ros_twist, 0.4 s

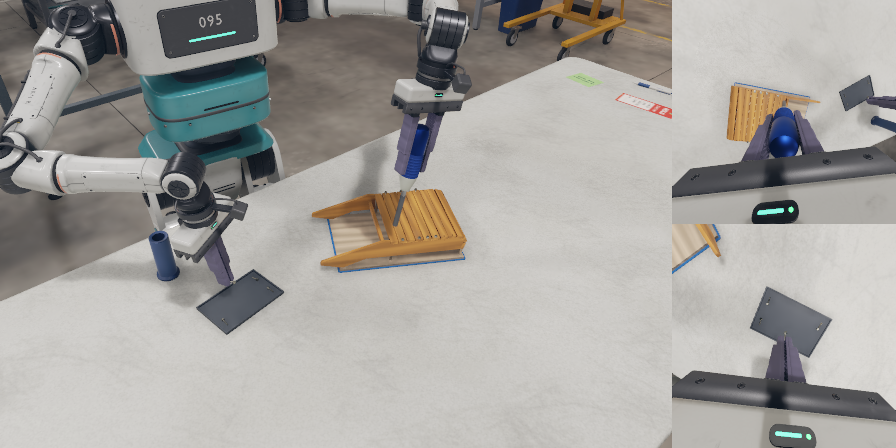R 460 -145 55, -2 14 -99, 56 -82 -13, 2. L 537 232 233, 2 -20 -98, -3 -98 20, 37. Base. Camera 1227 -339 809, -67 39 -63, 51 86 0

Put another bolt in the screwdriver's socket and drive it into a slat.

right_twist: {linear: {x: -0.037, y: 0.161, z: 0.073}, angular: {x: 0.60, y: -0.33, z: 1.04}}
right_gripper: {position: 0.000}
left_twist: {linear: {x: -0.145, y: -0.162, z: 0.018}, angular: {x: -0.67, y: -0.16, z: -0.41}}
left_gripper: {position: 0.027}
cmd_vel: {linear: {x: 0.000, y: 0.000}, angular: {z: 0.000}}
